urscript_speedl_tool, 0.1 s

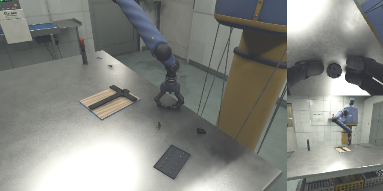R 147 666 912, 0 100 -3, 99 0 -11, 39, tips 0 -32 158, 15 30 160, -15 30 160. Base. Camera 669, 0 54 84, 100 0 0

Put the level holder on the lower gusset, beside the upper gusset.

speedl(in_tool([0.000, 0.000, 0.000, 0.00, 0.00, 0.00]), a=5)
rq_move(192)
set_thumb([0.000, 0.025, -0.001])
set_index([0.000, -0.025, -0.004])
set_middle([0.000, -0.021, -0.002])
set_base([0.000, 0.000, 0.00])
